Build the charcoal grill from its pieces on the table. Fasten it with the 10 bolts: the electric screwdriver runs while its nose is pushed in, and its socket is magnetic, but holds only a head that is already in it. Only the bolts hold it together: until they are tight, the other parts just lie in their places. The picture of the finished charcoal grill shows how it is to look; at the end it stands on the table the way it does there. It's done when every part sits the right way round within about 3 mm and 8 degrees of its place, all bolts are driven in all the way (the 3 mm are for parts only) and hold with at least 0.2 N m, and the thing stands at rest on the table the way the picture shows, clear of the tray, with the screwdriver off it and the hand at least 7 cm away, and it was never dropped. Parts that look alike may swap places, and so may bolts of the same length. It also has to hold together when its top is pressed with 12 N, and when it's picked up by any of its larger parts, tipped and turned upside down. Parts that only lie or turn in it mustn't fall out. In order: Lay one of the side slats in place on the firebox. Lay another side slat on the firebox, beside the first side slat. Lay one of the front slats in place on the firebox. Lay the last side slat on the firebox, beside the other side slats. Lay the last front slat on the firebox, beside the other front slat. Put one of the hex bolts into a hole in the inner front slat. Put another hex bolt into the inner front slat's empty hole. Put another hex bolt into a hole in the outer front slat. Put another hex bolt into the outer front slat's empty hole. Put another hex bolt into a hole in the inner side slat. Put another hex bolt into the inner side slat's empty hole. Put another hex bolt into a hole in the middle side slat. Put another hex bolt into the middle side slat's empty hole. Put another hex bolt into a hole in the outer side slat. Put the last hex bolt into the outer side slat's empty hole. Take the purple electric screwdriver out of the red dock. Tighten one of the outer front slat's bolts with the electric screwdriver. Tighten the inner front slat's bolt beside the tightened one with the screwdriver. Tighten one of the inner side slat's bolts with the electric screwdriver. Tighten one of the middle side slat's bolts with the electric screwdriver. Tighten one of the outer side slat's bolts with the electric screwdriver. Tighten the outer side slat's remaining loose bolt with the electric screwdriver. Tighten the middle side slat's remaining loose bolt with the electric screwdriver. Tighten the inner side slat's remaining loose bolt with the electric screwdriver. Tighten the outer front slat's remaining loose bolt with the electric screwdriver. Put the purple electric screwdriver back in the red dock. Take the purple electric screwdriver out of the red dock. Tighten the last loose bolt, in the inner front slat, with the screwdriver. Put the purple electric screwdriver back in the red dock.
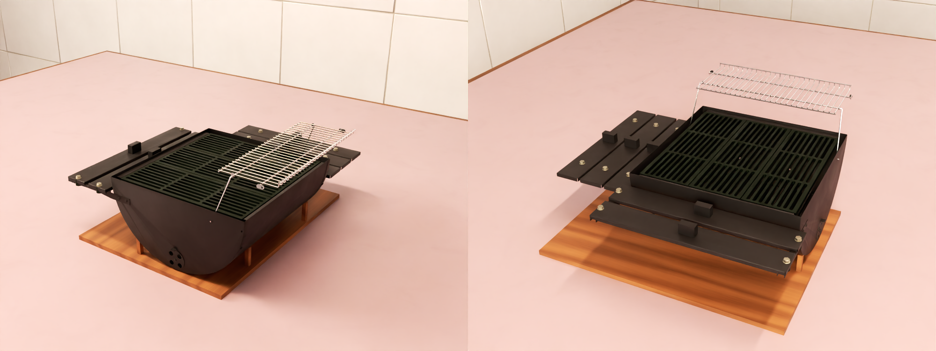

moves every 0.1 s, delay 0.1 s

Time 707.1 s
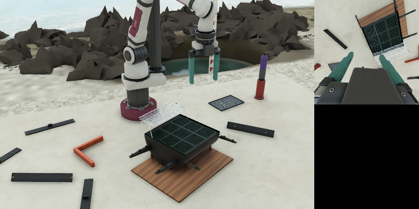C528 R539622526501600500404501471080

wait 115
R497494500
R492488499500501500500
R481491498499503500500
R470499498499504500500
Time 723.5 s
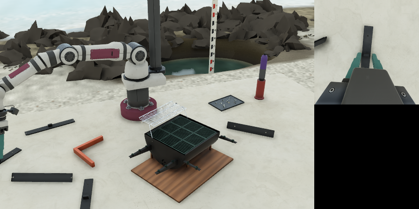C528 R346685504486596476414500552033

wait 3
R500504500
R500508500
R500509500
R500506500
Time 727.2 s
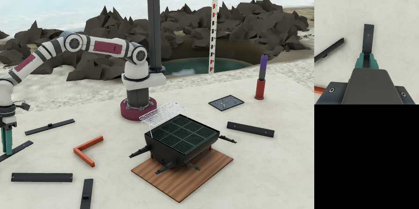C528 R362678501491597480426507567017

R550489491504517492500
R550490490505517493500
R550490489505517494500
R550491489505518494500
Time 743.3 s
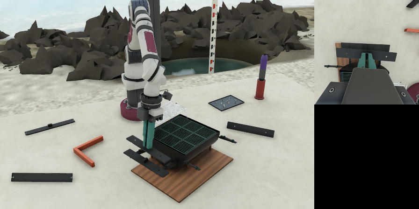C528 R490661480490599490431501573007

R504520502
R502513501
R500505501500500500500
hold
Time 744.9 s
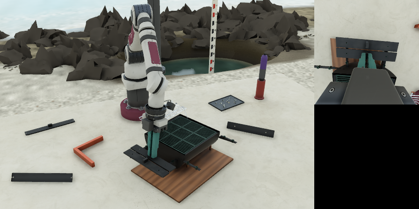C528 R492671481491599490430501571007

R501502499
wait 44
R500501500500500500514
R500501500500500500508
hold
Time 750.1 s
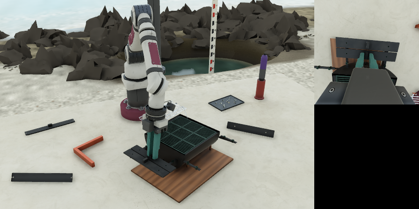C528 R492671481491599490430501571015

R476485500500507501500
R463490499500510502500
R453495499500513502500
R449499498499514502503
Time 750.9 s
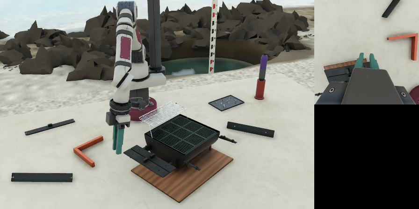C528 R460665480485599492454500589018

R448508498499514503500
R448510497499514503500
R448512497499514503500
R449513498499514503500
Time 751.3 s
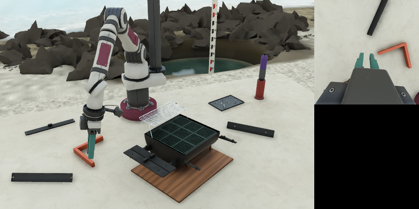C528 R438668480481598495474500596018

R451513499499513503500
R455513500499511503500
R460513499499510502500
R466513498499509502500
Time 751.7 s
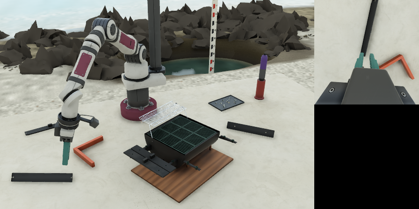C528 R417674479478598499493500600018

R472514499499507502500
R479515499499504502500
R487516499500502501500
R493513499500501501500
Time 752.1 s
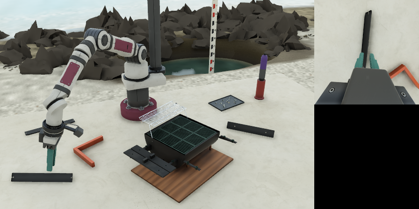C528 R404680479477597500504501600018

R497507499
hold
R500500500
hold
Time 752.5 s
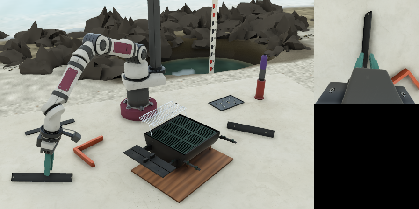C528 R402683479476597501504500600018

hold
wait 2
R500503500
R500508500
R501510500
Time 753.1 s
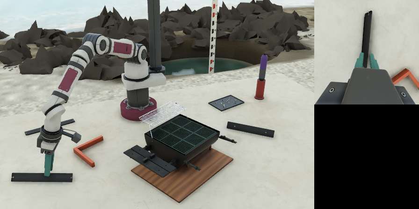C528 R402684479476597501504501600018

R501508500
R500505499
R500502497
R500499496
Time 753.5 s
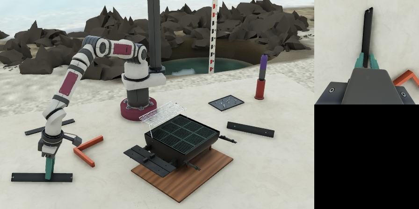C528 R403687478476597501504500600018

R500498496
R499498497
R499498497
R500498496
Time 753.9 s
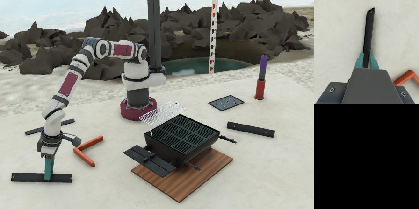C528 R403687477476597501504500600018

R500498495
R500499495
R500499496
R499500495
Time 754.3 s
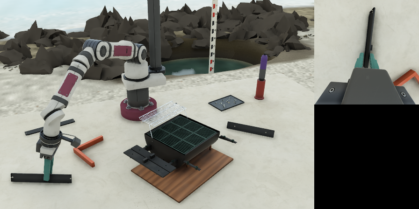C528 R403686475476597501505500600018

R500501495
R500502495
R499502496
R499502497
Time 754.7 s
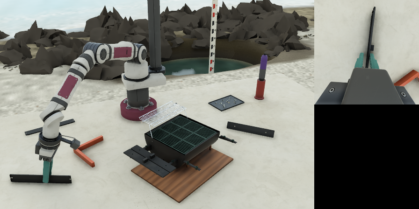C528 R402686473476597501504500600018

R500502497
R500501497
R499501498
R499501498
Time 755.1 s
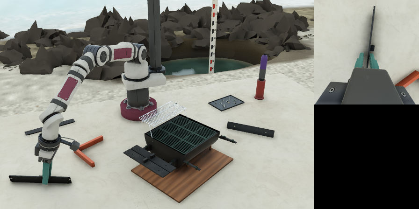C528 R402687472476597501504500600018

R500501497
R501502497
R500502497
R500501497
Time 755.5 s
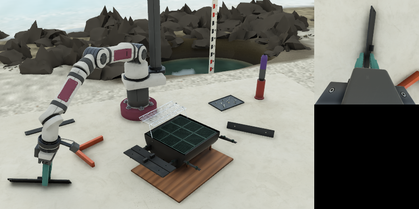C528 R402688471476597501504500600018

R500500497
R500500498
R500500498
R500499498
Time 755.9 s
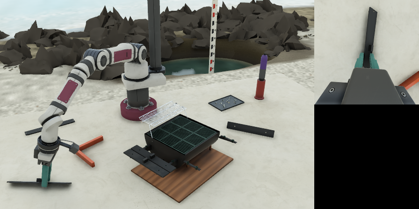C528 R402688469476597501504500600018

R500498498
R500498498
hold
hold
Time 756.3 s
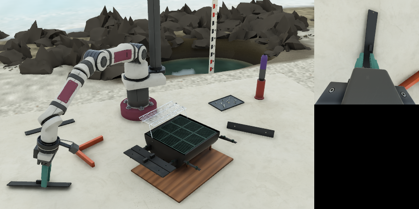C528 R402687469476597501504501600018

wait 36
R500500500500500500504
R499493500
R496484501
R490485503500501502500
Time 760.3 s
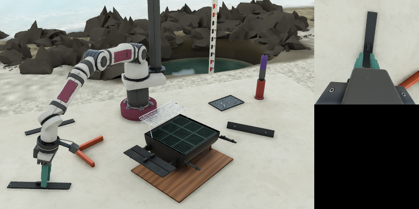C528 R402686469476597501504501600022

R482493504500502503500
R484503504500502503500
R492511502
R498510501
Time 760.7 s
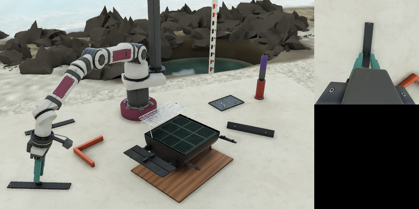C528 R396683470473596501506501600022

hold
R500501500
hold
hold
hold
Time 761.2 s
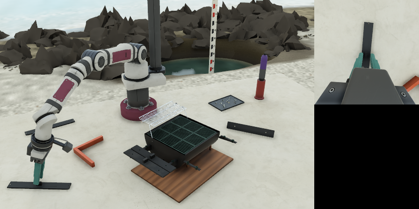C528 R396686470472596501507501600022

hold
R500502499
R500505498
R500507499
R500506499
R500504500
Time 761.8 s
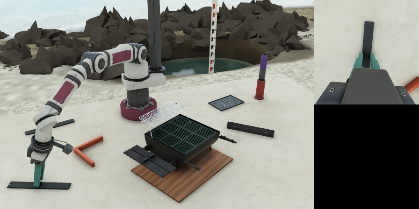C528 R396687470472596501507501600022

R500503500
hold
hold
R500500500500500500478
